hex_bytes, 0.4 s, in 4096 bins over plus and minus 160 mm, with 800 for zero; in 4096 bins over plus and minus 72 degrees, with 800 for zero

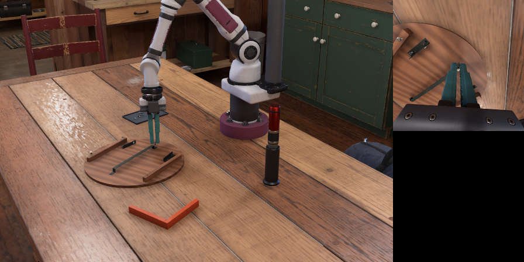R -149 714 1507, 1 99 -16, 99 1 16, 6. Camera 1509, -1 41 91, 100 2 0

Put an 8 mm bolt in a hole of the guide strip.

81D82384880F81D7FEFF3
